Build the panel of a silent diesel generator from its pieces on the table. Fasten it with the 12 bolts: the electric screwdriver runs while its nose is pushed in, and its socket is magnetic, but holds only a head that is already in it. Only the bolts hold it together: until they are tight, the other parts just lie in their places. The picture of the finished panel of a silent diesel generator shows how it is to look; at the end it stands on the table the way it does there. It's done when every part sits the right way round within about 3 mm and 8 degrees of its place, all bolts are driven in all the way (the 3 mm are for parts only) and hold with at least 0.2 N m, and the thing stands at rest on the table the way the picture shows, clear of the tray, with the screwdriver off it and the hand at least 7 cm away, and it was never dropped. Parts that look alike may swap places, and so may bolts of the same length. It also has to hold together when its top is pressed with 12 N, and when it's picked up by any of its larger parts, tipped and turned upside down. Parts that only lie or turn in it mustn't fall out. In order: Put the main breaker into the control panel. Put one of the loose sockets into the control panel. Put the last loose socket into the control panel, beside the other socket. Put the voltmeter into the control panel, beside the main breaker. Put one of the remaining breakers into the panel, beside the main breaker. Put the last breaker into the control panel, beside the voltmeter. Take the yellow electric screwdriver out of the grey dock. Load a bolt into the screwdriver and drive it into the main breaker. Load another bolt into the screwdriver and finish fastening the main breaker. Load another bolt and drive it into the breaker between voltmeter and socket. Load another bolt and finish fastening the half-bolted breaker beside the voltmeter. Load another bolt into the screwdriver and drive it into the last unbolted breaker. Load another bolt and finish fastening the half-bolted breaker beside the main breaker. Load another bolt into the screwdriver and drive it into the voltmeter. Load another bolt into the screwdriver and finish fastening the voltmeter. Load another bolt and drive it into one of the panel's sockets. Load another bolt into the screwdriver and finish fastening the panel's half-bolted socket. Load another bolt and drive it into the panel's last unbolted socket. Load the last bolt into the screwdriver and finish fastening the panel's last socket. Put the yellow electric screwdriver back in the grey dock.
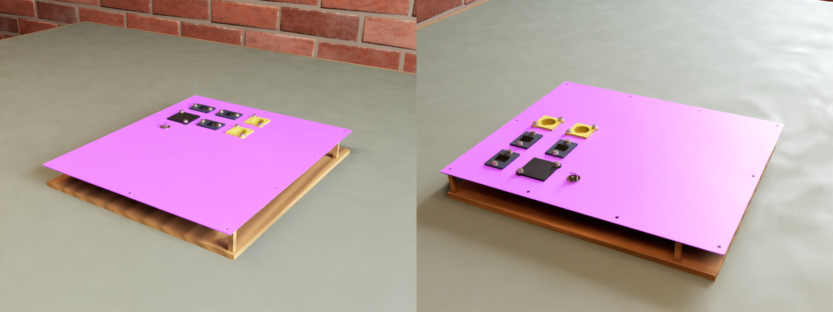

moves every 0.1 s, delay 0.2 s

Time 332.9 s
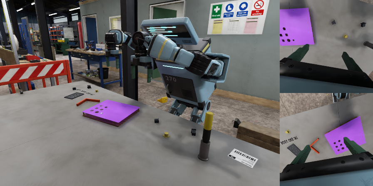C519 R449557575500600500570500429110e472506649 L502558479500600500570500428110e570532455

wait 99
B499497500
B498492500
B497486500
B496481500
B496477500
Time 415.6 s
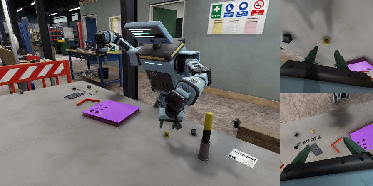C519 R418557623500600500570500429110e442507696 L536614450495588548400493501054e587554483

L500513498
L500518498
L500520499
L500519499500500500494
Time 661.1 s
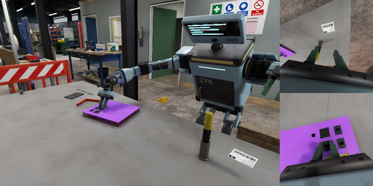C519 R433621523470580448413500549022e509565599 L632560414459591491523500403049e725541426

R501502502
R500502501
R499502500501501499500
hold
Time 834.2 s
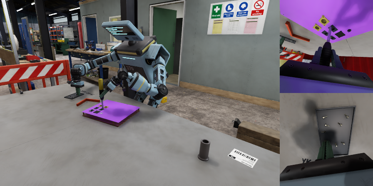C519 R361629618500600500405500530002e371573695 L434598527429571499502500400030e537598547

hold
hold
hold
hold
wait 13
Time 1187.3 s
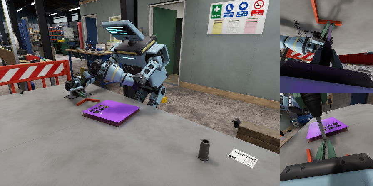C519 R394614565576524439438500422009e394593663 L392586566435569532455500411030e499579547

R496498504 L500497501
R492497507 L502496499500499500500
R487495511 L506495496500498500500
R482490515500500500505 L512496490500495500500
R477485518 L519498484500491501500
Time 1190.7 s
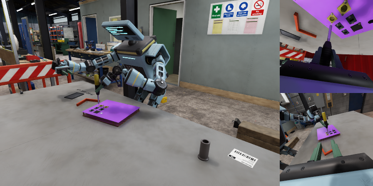C519 R358575594576524439438500422030e376572676 L424593539427569498503500400030e534587540

L500502499
L501503500
L501502500
L501502500
L500503500
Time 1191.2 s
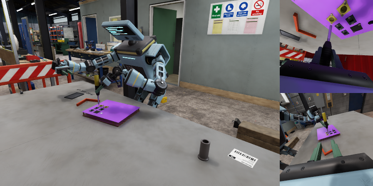C519 R358575594576524439438500422030e376572676 L424594539427569498503500400030e535587540

L500504500
L501503500
L501503500
L501503500
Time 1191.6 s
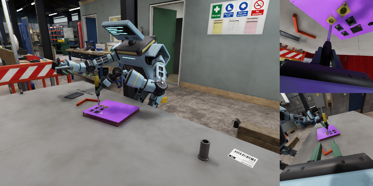C519 R358575594576524439438500422030e376572676 L424596539427569498503500400030e535587540

hold
L500499500
hold
hold
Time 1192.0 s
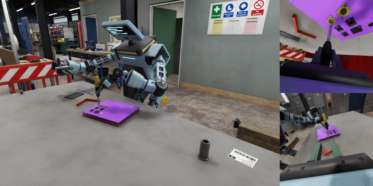C519 R358575594576524439438500422030e376572676 L424596539427568498503500400030e536588541

hold
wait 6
L501501500
L501503500
L501504500
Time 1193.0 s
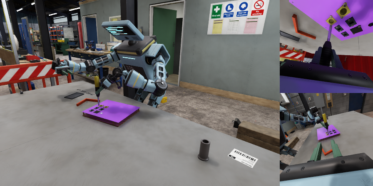C519 R358575594576524439438500422030e376572676 L424596539427568498503501400030e535588540

L500506500
L500506500
L500506500
hold
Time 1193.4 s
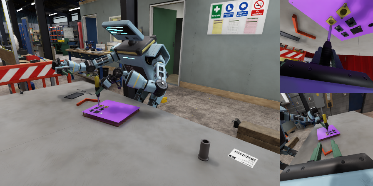C519 R358575594576524439438500422030e376572676 L424597539427568498503500400030e536588541

hold
hold
hold
L500505500
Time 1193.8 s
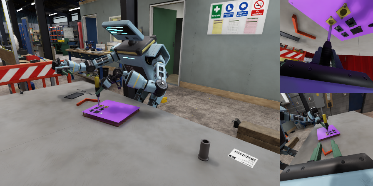C519 R358575594576524439438500422030e376572676 L424597539427568498503500400030e536588541

L500506501
hold
L500506500
hold
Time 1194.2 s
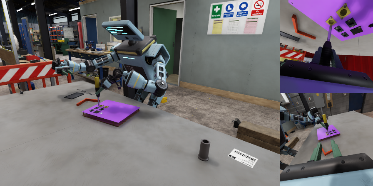C519 R358575594576524439438500422030e376572676 L424597539427568498503500400030e536588541

hold
hold
hold
L500506500
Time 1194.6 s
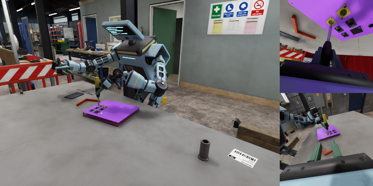C519 R358575594576524439438500422030e376572676 L424597539427568498503500400030e536589541

hold
hold
hold
hold
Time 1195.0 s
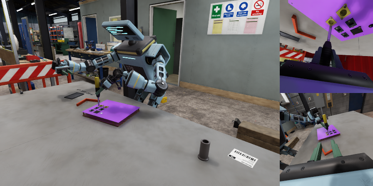C519 R358575594576524439438500422030e376572676 L424598539427568498503500400030e536589541

L500506500
hold
L500506500
hold
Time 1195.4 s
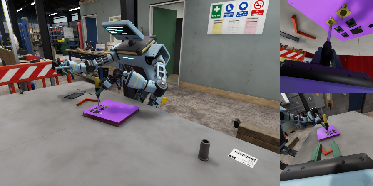C519 R358575594576524439438500422030e376572676 L424598539427568498503500400030e536589541

hold
hold
L500506500
hold
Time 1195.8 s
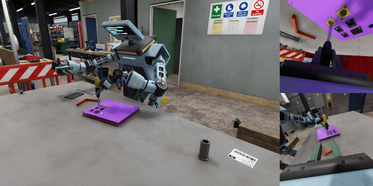C519 R358575594576524439438500422030e376572676 L424598539427568498503500400030e536589541

L500506500
hold
hold
hold
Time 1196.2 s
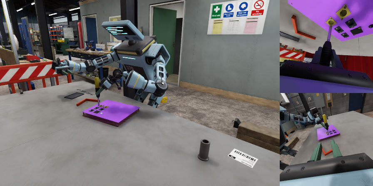C519 R358575594576524439438500422030e376572676 L424598539427568498503500400030e536589541

L500506500
hold
hold
hold
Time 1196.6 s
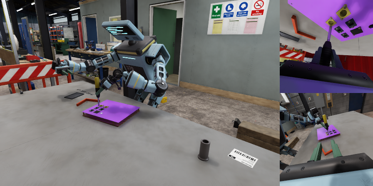C519 R358575594576524439438500422030e376572676 L424598539427568498503500400030e536589541

hold
hold
hold
hold
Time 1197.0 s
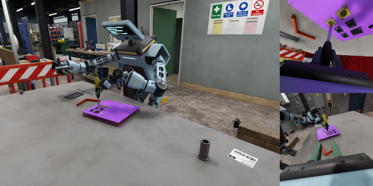C519 R358575594576524439438500422030e376572676 L424598539427568498503500400030e536589541

hold
L500504500
L500500500
L500500500
hold
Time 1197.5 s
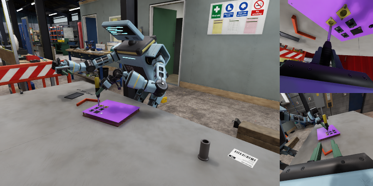C519 R358575594576524439438500422030e376572676 L424598539427568498503500400030e536589541

L500502500500500499500
hold
hold
hold
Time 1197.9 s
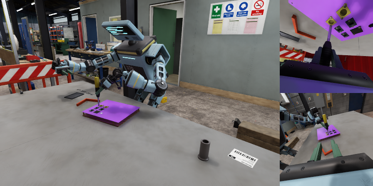C519 R358575594576524439438500422030e376572676 L424597539427568498503500400030e536588541

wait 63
L500495500
L498483500
L497471500
L498469501
L498470501
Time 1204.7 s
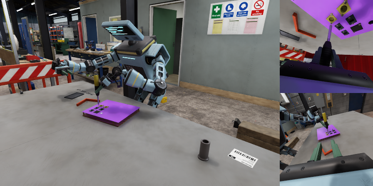C519 R358575594576524440438501422030e376572676 L423595539427569498503500400030e534587540

L500472501
L502473500
L504474499
L504479500
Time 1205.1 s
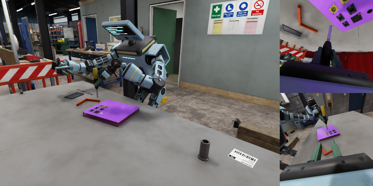C519 R358575594576524439438500422030e376572676 L423582539428569498503500400030e530582538

L502485500
L500491500
L500496500
hold
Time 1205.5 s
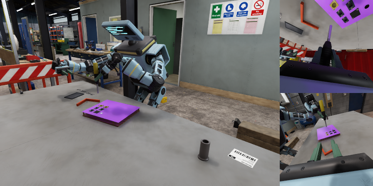C519 R358575594576524439438500422030e376572676 L424573539428569498503500400030e528577536

hold
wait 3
B499503500
B498507500
B496512500
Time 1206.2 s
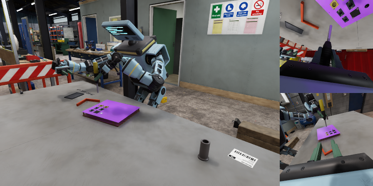C519 R358575594576524439438500422030e376572676 L424572539428569498503500400030e528577536

B495516500
B494520500
B493523500
B492526500
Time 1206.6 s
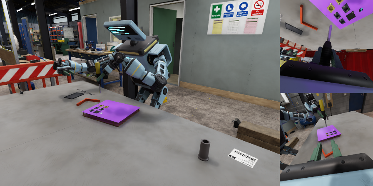C519 R363575591576523439438500422030e380572673 L429572536428569498503500400030e532577533

B491530501
B490533501
B489534500
B489535500
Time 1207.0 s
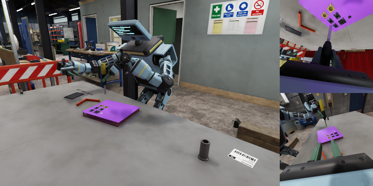C519 R374575585576523440438500422030e391572667 L441572530428569498503500400030e543577528

B489536500
B489536500
B488537501
B488537501
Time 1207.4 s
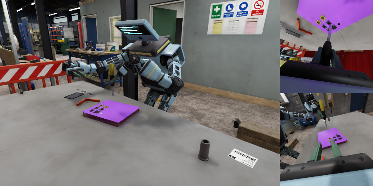C519 R389575577576523440438500422030e405572659 L455572522428569498503500400030e557577520

B489536500
B490533500
B490531500
B491529500
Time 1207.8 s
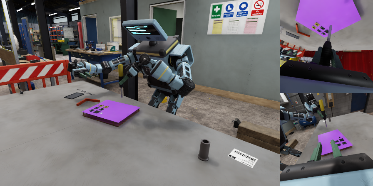C519 R404575569576524440438500422030e420572651 L471572514427569498503500400030e573577512

B492526500
B493523501
B494519501
B495515500
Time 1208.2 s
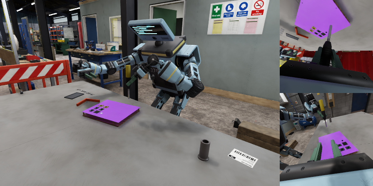C519 R416575562576524440438500422030e432572645 L482572507427569498503500400030e585577505

B497511500
B498506500
hold
hold
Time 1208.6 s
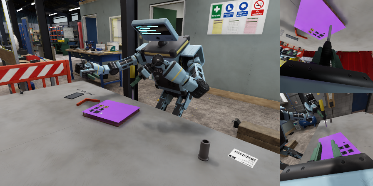C519 R422575559576524440438500422030e439572641 L488572504427569498503500400030e591577502

hold
hold
hold
hold
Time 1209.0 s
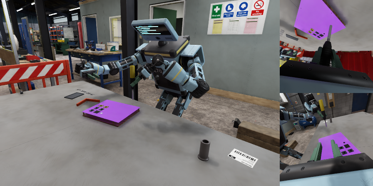C519 R421575560576524440438500422030e439572641 L488572504428569498503500400030e592577502

hold
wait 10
L502499498500499500500
L506499493500496500500
L512499486500493500500
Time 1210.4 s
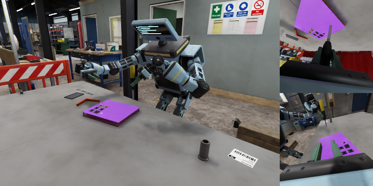C519 R421575559576524440438500422030e439572641 L488572504428569498503500400030e592577502

L518500477500489500500
L525501468500484500500
L531500462500481500500
L534499460500479500500
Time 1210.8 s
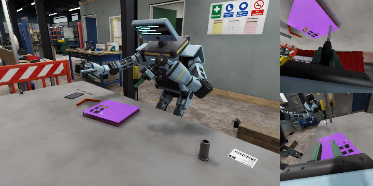C519 R421575559576524440438500422030e439572641 L494572496429569488517500401030e596577501

L534498459500478500500
L533498459500479500500
L534498457499479500500
L534500456499479500500
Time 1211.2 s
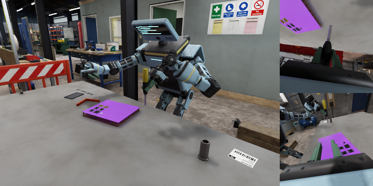C519 R422575559576524440438500422030e439572641 L507572481435569469543501410030e608576501

L535501455500478500500
L536500456500478500500
L536499457500478500500e512492500
L536497459499479500500
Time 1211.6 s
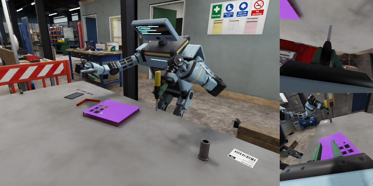C519 R421575559576524440438500422030e439572641 L522572461448569450570501429030e616574501

L536497460499479499500
L536499460500478499500
L535498460500478500500
L535498460499479500500
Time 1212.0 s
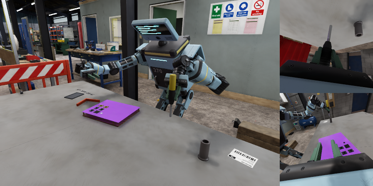C519 R422575559576524440438500422030e439571641 L538572442468569435590500456030e620571501

L535498459499479500500
L535499461500479500500
L533500463500480500500e489491495
L529503468499483500500
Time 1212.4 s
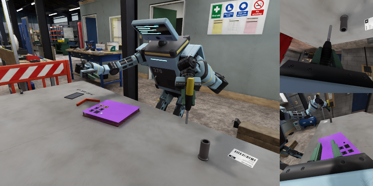C519 R422575559576524440438500422030e439572641 L554572424491569428599500487030e617569500

L523507476499487500500
L515512484499491500500
L507515492500495499500
L503514497500498499500
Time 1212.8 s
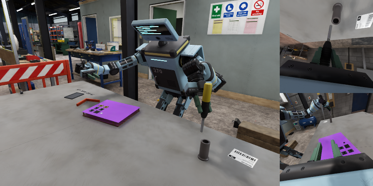C519 R421575559576524440438500422030e439572641 L568575409511569429599500516030e613566498

L501510500
L500505501
hold
hold
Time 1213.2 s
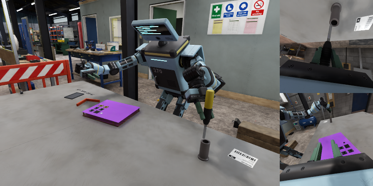C519 R421575559576524440438500422030e439572641 L570580407514569429598500519030e612568499

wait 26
L500500501
L501502501
L502504501
L502504500
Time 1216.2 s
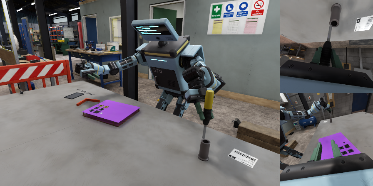C519 R421575559576524440438500422030e439572641 L570581407514569429598500519030e613568499

L502503500
L502503501
L501503501
L501503500
